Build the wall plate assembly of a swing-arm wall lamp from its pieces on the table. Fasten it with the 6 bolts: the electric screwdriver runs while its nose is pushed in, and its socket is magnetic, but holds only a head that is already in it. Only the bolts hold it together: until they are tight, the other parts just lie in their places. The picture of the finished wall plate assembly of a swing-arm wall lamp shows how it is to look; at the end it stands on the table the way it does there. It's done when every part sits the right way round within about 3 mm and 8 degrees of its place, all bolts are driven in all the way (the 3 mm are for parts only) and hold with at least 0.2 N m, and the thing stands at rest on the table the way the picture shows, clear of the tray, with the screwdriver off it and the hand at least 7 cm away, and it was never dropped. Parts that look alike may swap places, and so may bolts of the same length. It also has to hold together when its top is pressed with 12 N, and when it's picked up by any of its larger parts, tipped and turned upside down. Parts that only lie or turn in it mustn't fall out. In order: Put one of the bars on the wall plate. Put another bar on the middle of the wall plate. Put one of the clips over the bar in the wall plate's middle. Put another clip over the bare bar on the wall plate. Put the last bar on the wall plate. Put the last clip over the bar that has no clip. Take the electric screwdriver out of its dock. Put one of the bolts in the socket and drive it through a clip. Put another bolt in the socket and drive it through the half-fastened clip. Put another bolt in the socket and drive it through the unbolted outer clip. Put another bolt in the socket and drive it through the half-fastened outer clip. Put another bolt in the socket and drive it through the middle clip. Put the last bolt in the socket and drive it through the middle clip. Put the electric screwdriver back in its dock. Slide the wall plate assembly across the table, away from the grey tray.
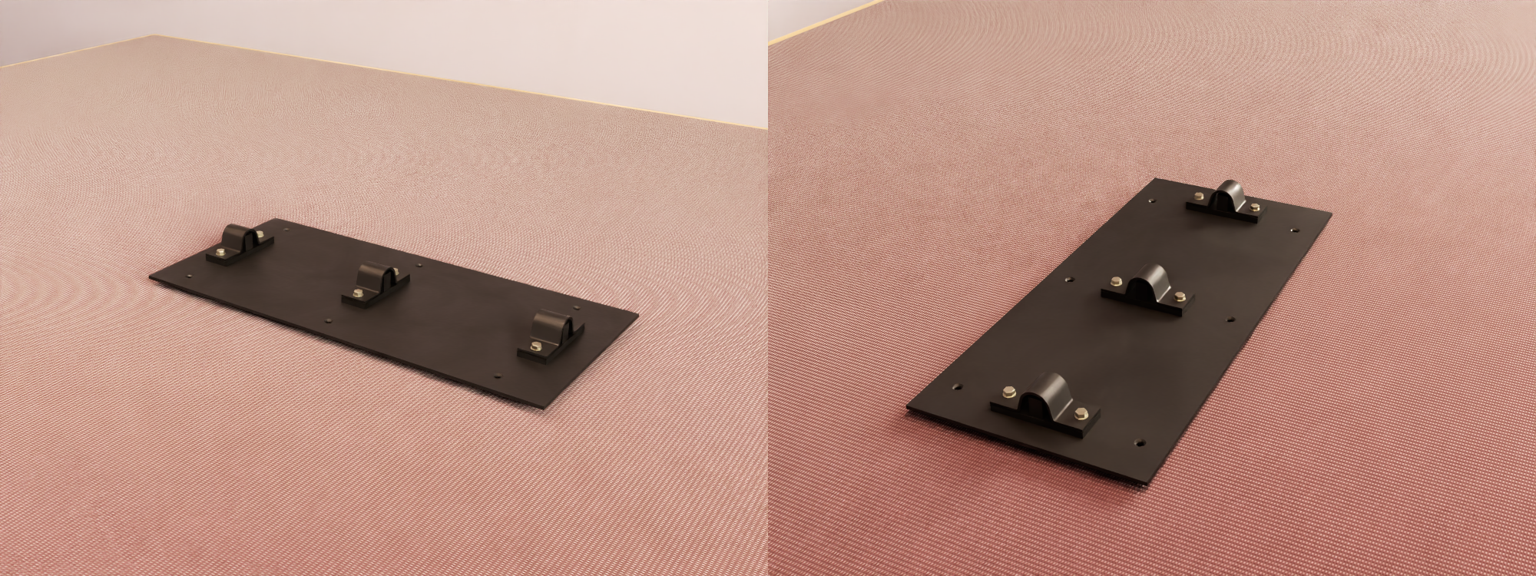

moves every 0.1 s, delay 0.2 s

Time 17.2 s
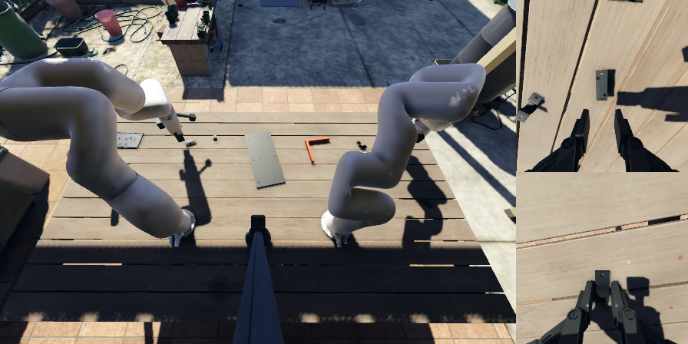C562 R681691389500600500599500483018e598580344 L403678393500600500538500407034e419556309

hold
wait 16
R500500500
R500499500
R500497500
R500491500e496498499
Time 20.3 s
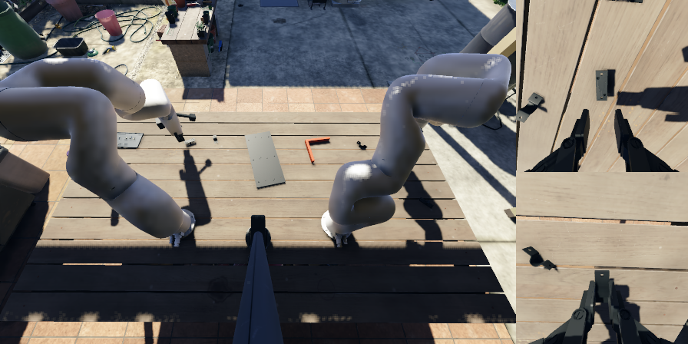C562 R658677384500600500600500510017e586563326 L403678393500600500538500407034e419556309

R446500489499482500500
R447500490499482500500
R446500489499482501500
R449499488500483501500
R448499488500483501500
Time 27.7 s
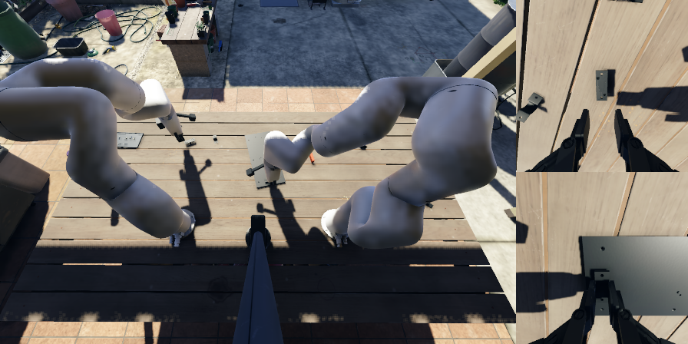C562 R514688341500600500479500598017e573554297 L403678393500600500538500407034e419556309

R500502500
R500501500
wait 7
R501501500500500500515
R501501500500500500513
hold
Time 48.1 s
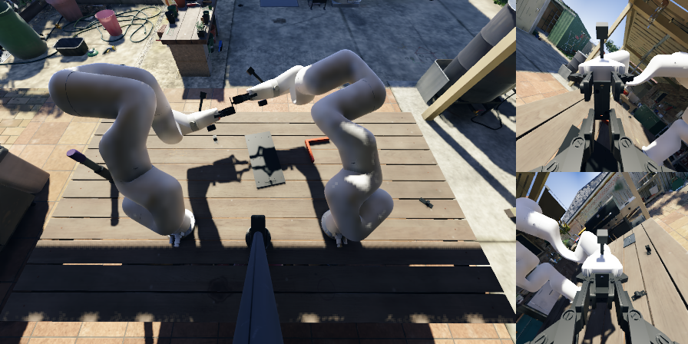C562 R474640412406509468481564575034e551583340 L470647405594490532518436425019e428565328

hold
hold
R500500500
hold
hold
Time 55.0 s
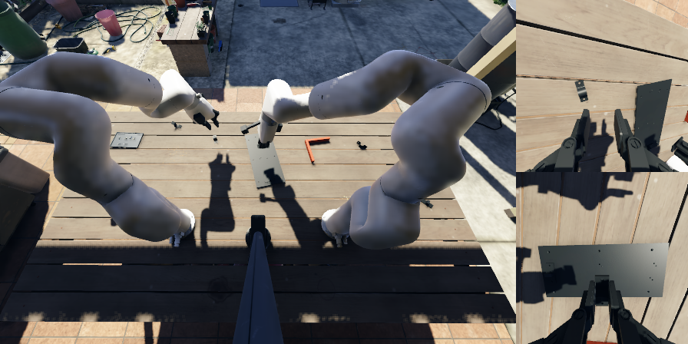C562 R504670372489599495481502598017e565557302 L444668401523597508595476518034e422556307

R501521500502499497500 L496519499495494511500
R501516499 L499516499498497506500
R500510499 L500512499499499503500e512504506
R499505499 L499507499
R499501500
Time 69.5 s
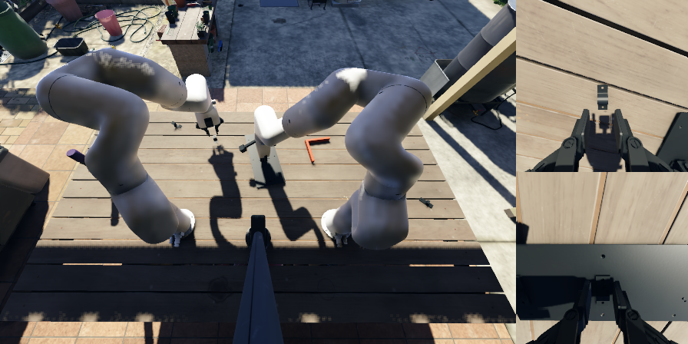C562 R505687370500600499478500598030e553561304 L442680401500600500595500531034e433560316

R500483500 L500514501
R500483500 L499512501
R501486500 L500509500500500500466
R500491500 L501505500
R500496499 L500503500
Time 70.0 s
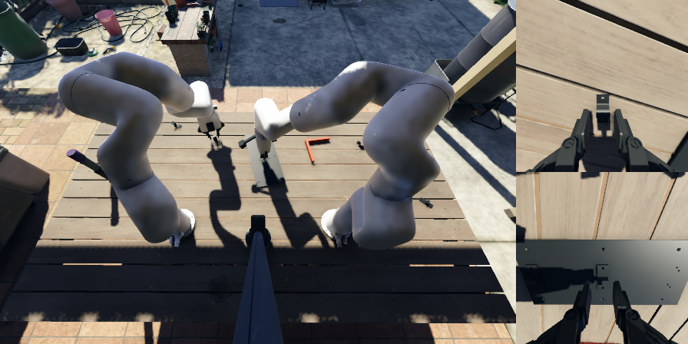C562 R505677371499600500479500598030e560558302 L442688402500600500595500532033e436563320

R500498500
hold
hold
hold
hold
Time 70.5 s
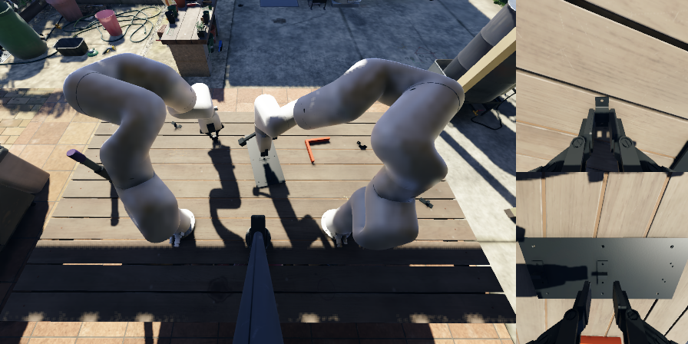C562 R505676370499600500479500598030e561558302 L442689402500600500595500532019e437563321

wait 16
R501500500500501500538
R502500500500502500500 L500499500
R508500501500505500500 L500495499
R517500503500509500500 L500489499
R530500505500516500500 L500484500
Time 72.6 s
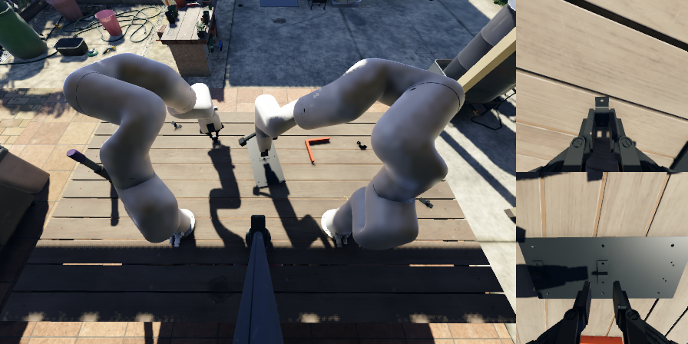C562 R506676370500600500481500598035e562557302 L442689402500600500595500532019e436563320

R539499505500521500500 L501480499
R546499506500525500500 L504477498500503500500
R549498508500527500500 L508478496500507500500
R549499508500527500500 L515484493499511500500
R549498509500528500500 L523489490500516500500
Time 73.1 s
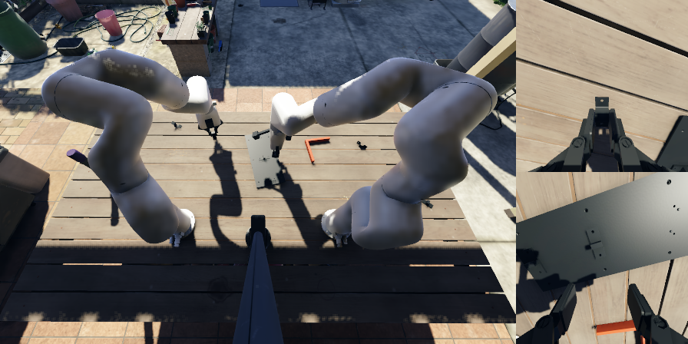C562 R528676374499600500523500597068e575555301 L443678401500600500596500527019e431559313

R549498508499528499500 L528495487500521500500
R549498508499528499500 L531498486500523500500
R549499508500527500500e521500495 L532498485500523500500
R550498510500528500500 L534496485500524500500
R549498509500528500500 L534497484499524500500
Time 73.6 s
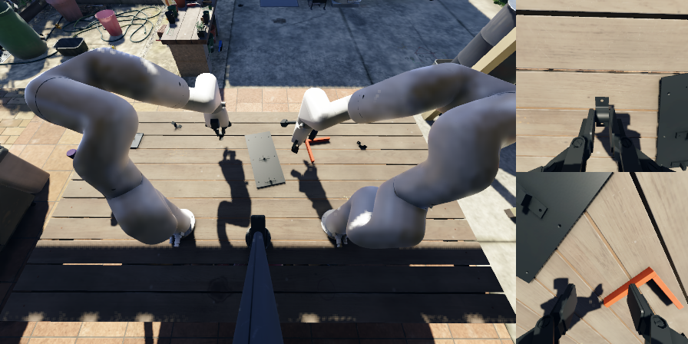C562 R555675378499600500570500572068e587554298 L458674394500600501599500489019e430557309

R549499509500528499500 L533498485499524500500
R548499509500527499500 L533499485500524500500
R548499509500527500500 L533499485500524500500
R548499508500527500500 L532498485500524500500
R548498508500527499500 L532498484500524500500
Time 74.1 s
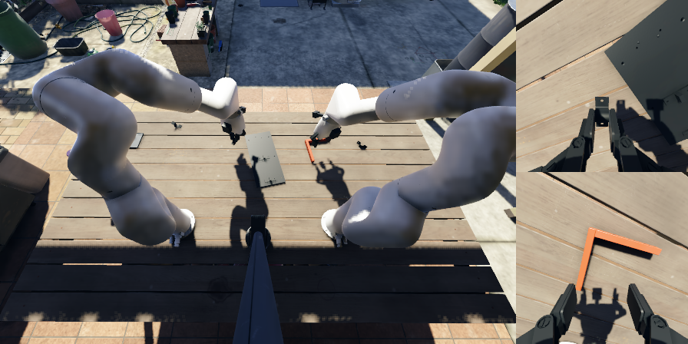C562 R580674383499600500595501531068e591554296 L475673386500600500586500449019e432557307

R549498508500528499500 L533499483499524500500
R548499507500528500500 L531499484499524500500
R549500507500528500500 L531498485500524500500
R551499508500527500500 L533498485500523500500
R549499509500526500500e474507533 L530501486500521500500
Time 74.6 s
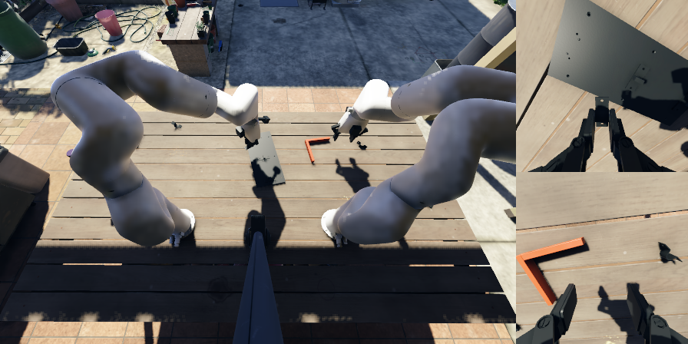C562 R607673387499600500598501478068e585555302 L493672378500600500554500416019e436558307

R546500508500526499500 L524504489500518500500
R537504507500522499500 L517509492500513500500
R532509505500518499500 L511515495500508500500
R519512504500511500500 L505517499500503500500e512505503
R510513503500506500500 L501515500
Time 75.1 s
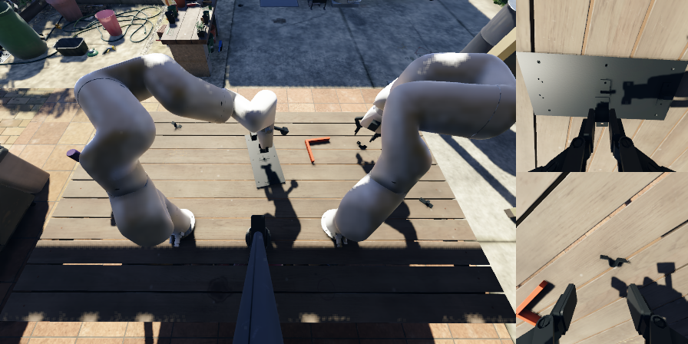C562 R631674391500600500577500436068e575560320 L506675371499600500523500403019e442560309

R504512501 L500510500
R500508500 L499506500
hold
hold
hold
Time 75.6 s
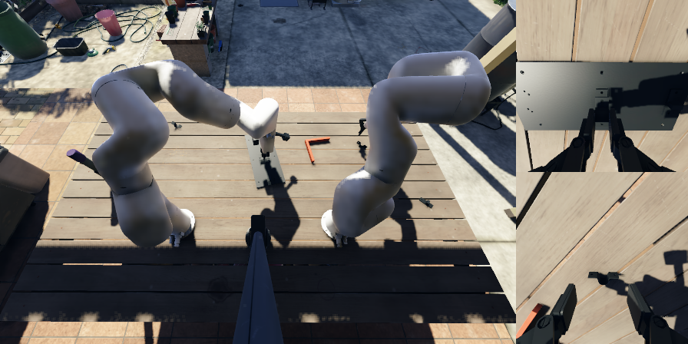C562 R635680391500600500571500430068e575563325 L507681371499600500522500402019e445562310

hold
R500500500
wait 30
L500501500
L500502499
L500504499
L501507500500501500500
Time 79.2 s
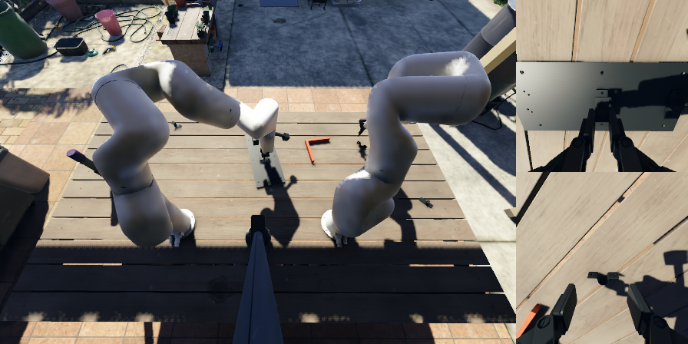C562 R635680391500600500572500430068e575563325 L507681371499600500522500402019e445562310

L501509500
L500508500500500499500
L500506500
L499506500
L501504500
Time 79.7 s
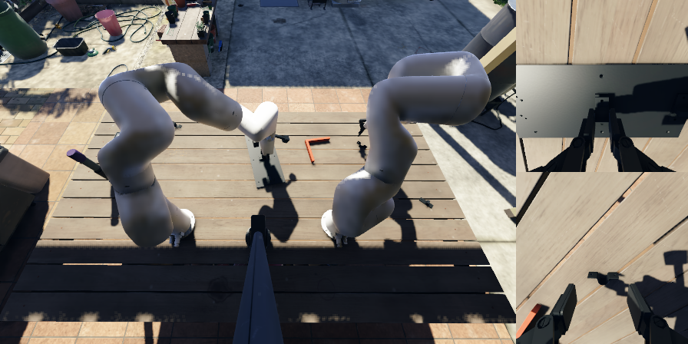C562 R635680391500600500572500430068e575563325 L507685371500600500521500402019e447563311

L500502500
L500502500
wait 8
L500502500500500500515
L500502500500500500509
hold
hold
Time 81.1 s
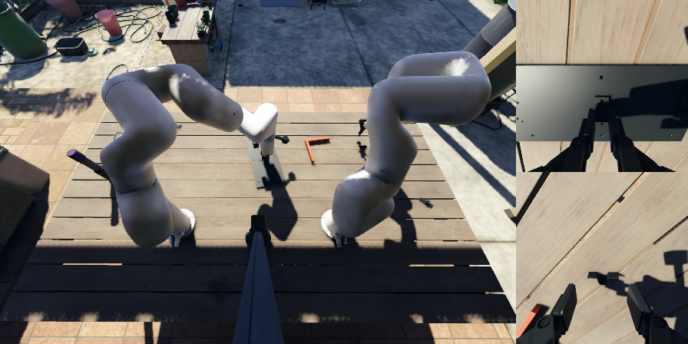C562 R635680391500600500572500430068e575563325 L507686371500600500521500402022e447563311

L500499500
L500501500
L499503500
L499505500
L500506500
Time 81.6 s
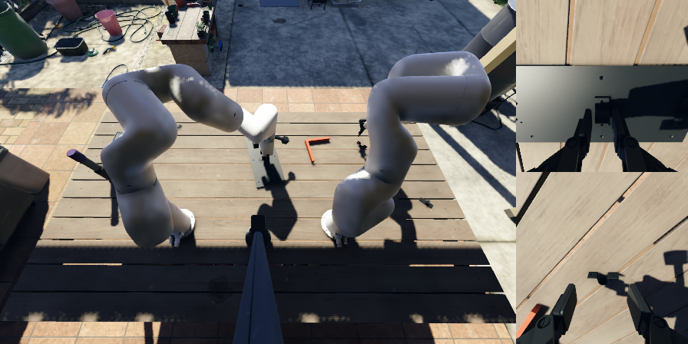C562 R635680391500600500572500430068e575563325 L507687371500600500521500402028e448564312

L501505500500500499500
L500503500
hold
hold
L500500500500500500472
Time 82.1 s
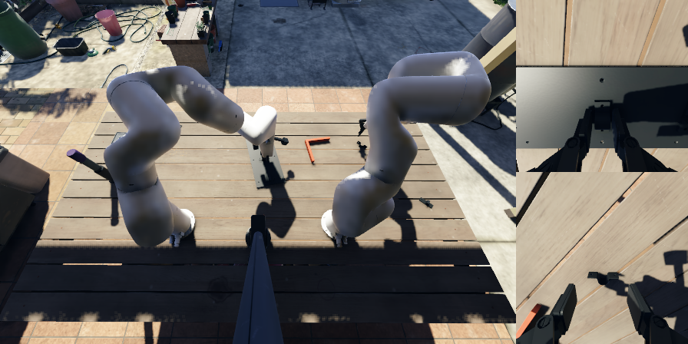C562 R635680391500600500572500430068e575563325 L507689371501600500521500402028e448564312

hold
hold
hold
hold
hold
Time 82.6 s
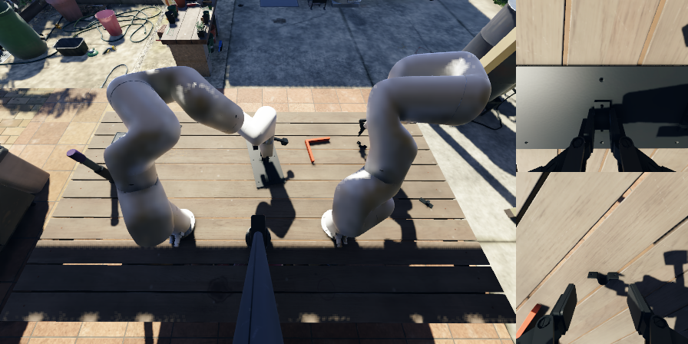C562 R635680391500600500572500430068e575563325 L507689371501600500521500402019e448564312

hold
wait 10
L500501500500500500514
L500501500500500500511
hold
hold
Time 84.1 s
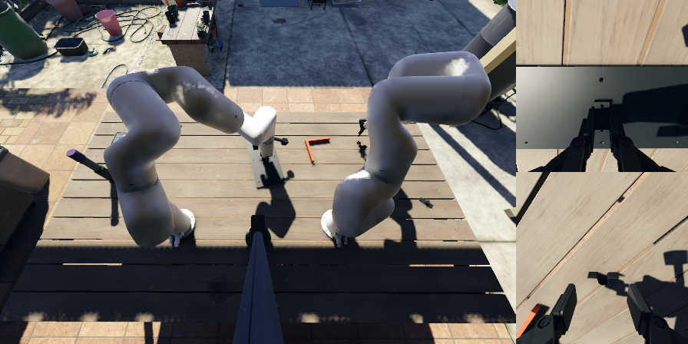C562 R635680391500600500572500430068e575563325 L507690371500600500521499402026e448564312

hold
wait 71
R500501500 L500499500
R501503500 L500498500
R502506500 L501494500
R503511501501501500500 L500487500
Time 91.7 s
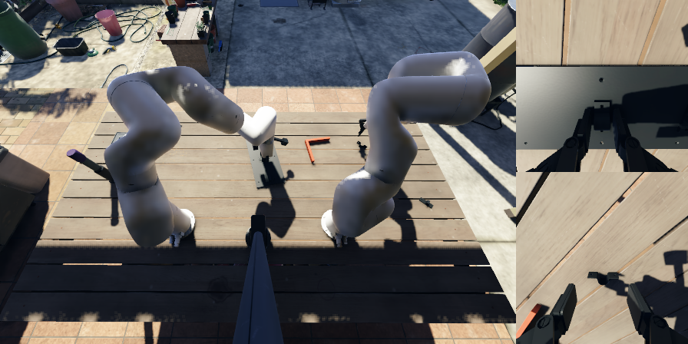C562 R635681391500600500572500430068e575563326 L507689371501600500521500402030e448564312

R503516501 L501481500
R502517500500501500500 L501478500
R500514501 L501477500
R500512500 L500477501
R501509499500500500460 L499483500
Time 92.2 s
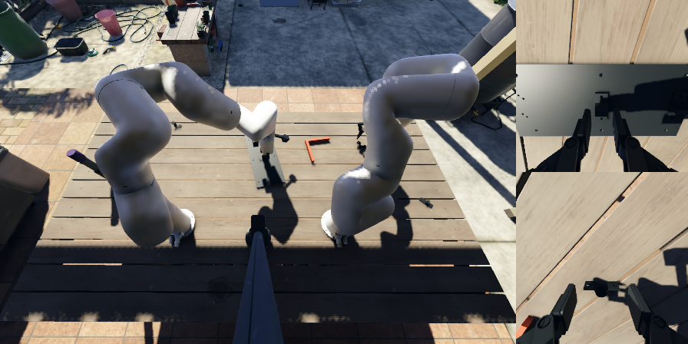C562 R636687392500600500571500429068e575567331 L507681371501600500521500402030e443561309

R501506499500500500460 L499490500
R500503501500500500460 L500495500
R500501500500500499460
R500500499500500499490
R500501499500500500490
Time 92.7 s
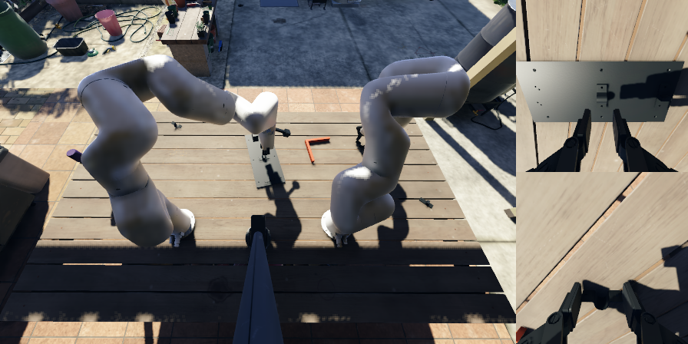C562 R636691392500600500571500429054e575568333 L507674371501600500521500402030e441560308

R500501499500500500490
hold
hold
hold
hold
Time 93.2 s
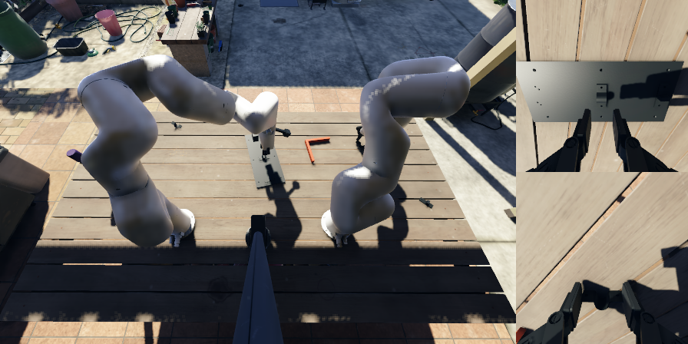C562 R636691392500600500571500429054e575568333 L507674371501600500521500402030e441560308

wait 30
L500500500500500500504
R500500500 L500499500
R500499500 L501498500501501500500
R500494501 L502493500502503499500
R500487502 L503488499502505499500
R499480502500500501500 L505479498503508498500
R496476501 L506472496505511498500
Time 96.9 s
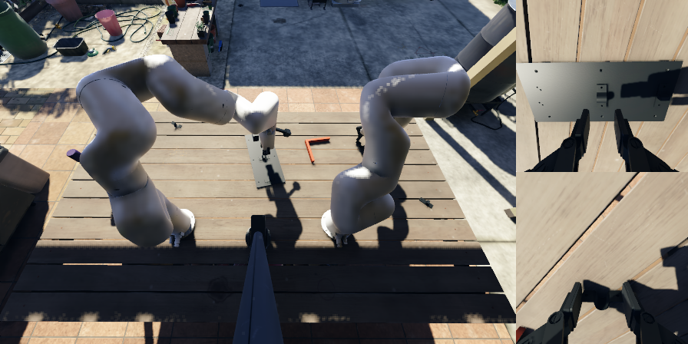C562 R636688392500600500571500429054e575567331 L508671371502600502517502402034e439559307

R490474499498500502500 L506468497506513498500
R481474497495499504500e497491483 L507467498506514498500
R472476496493499506500 L508466498507514498500
R463478495491499509500 L508465497507514498500
R457481495490498510500 L507466496507514499500
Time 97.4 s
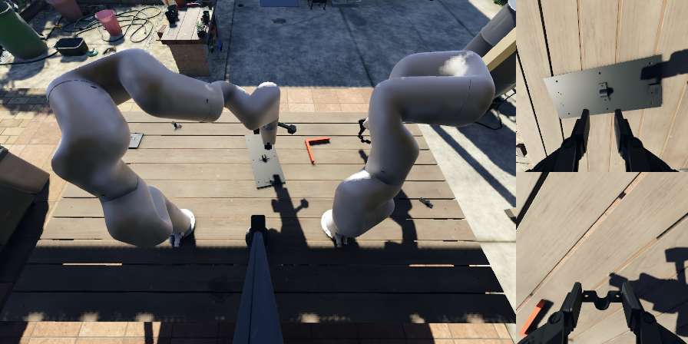C562 R630676391496600496571500430054e575561321 L511656370507599511496511401034e430555300

R453482496489498511500 L507465497508514499500
R451482495489498511500 L509465495508514499500
R453482494490499511500 L508468495507513500500
R452481494490499511500 L509467495508514500500
R450482494489498512500 L509466496508514500500
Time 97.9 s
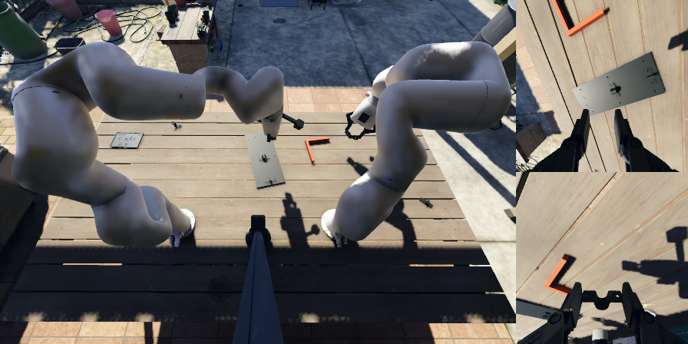C562 R606666388478595478573501431054e575559317 L515637367514597522470526408034e421554294

R451483495489498512500e491504508 L508467497508513500500
R452483495489499511500 L508467498509513501500
R452482495490499511500 L509467498509512501500
R452482494490499512500 L508470498508511501500
R452482493490499512500 L507480500506510501500
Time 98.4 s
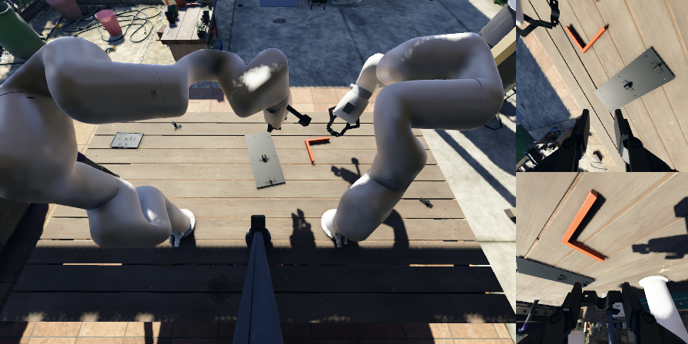C562 R580656385461583460574502433054e572560318 L520618365521592534448539424034e416554291

R452482493490499512500 L507491502505507501500
R453482495490499512500e489507510 L506505505503504501500
R450481495490499512500 L507513508
R452482495490499512500 L506519510
R455483496491499512500 L505521510
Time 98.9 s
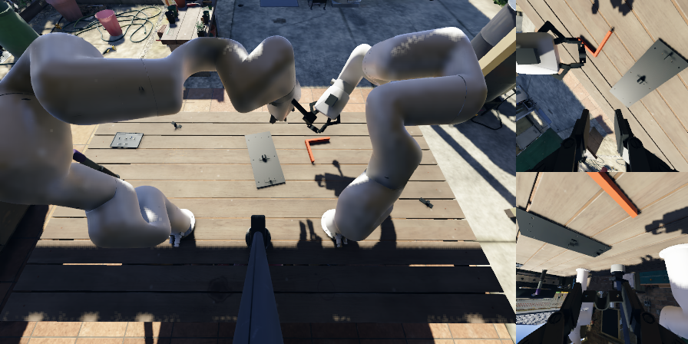C562 R554646381447565446575506434054e568562322 L524613366524589539437545436034e417554292

R461487497492499510500 L504517508
R469488497493500508500 L503515507
R481492498495501505500 L503508504
R490496499498501503500 L501504502
R495498499
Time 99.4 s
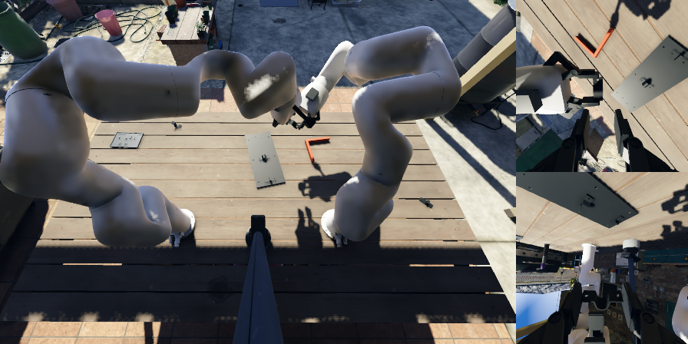C562 R534638379438547437574509434054e565565325 L527622371524589539438545436034e422554294

L500501500
hold
L500500500
hold
hold
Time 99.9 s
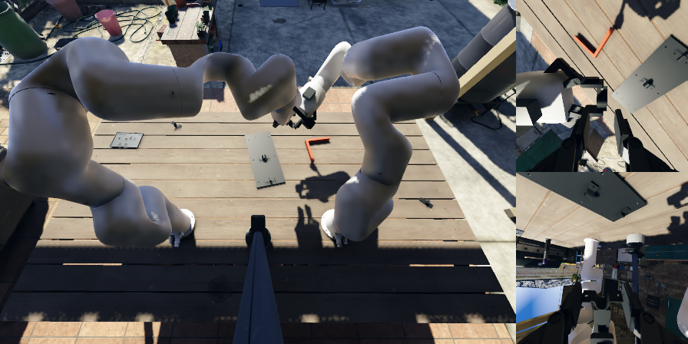C562 R532637379437545437574510433054e565565325 L527622371524589539438545436034e422554294

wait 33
L501502501
L501506502
L501510504
L502511505501501500500
L503511505
L503510504
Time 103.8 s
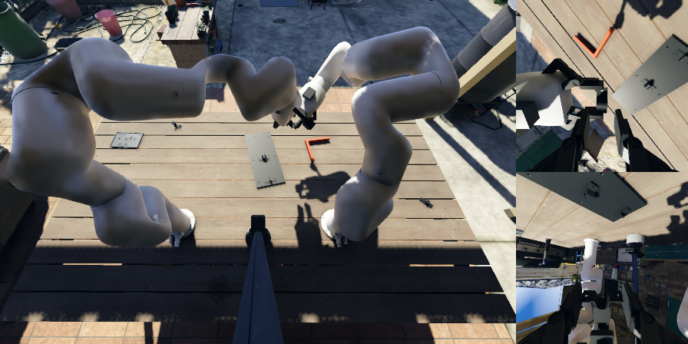C562 R532637379437545437574510433054e565565325 L527625372524589539438545436034e424554295

L502509503
L502508503
L502507503500500500466
L502504503
L501502501
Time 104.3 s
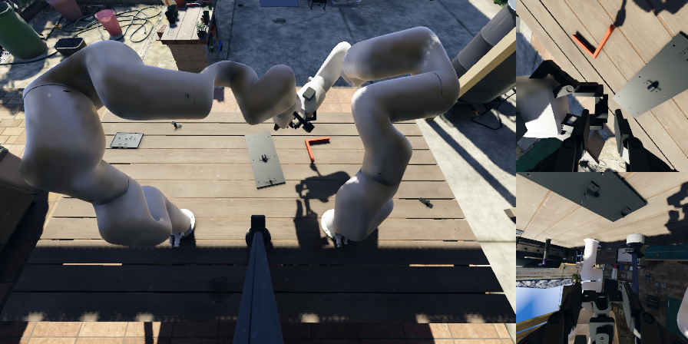C562 R532637379437545437574510433054e565565325 L529630375524589539437545437034e426555297

hold
L500501500
hold
hold
hold
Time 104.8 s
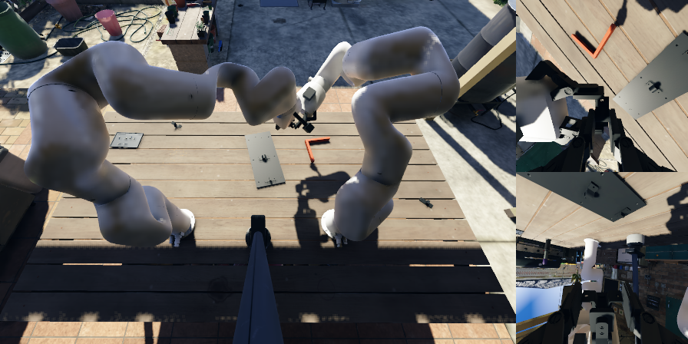C562 R532637379437545437574510433054e565565325 L529631375524589539437545437019e427555297

hold
hold
hold
hold
hold
R500500500500500500514
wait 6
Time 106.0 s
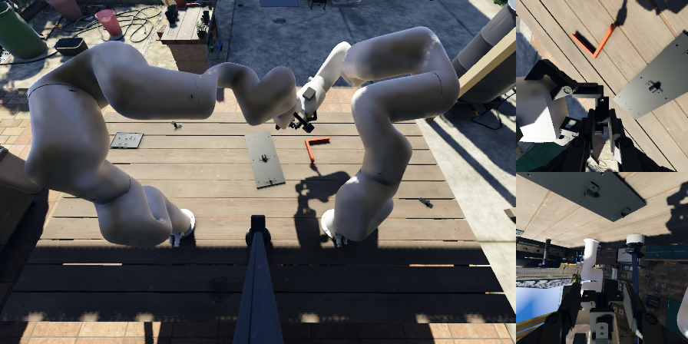C562 R532637379437545437574510433066e565565325 L529631375524589539437545437019e427555297

R500500500
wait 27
R501499501 L500499500
R502498502 L499497499
R506495506 L498493497
R511493510 L497491494499499500500
